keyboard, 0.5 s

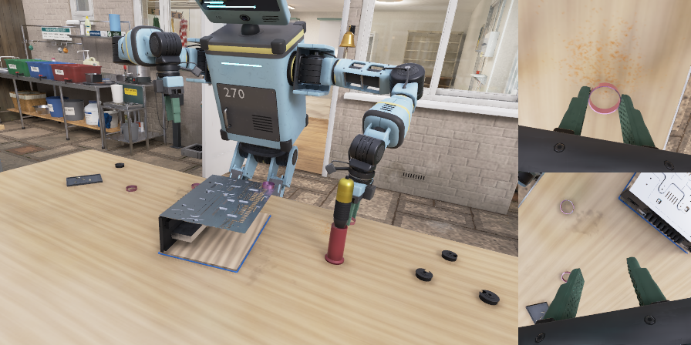R -251 205 1002, 8 100 -4, 51 -8 -85, 54. L 285 435 842, -7 100 3, 56 1 83, 36. Base. Camera 480, 2 35 94, 100 -5 0

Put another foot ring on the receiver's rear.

R> a1 f3 k5 e5 l13 L> a79 r52 w21 i9 q11 j12 x35
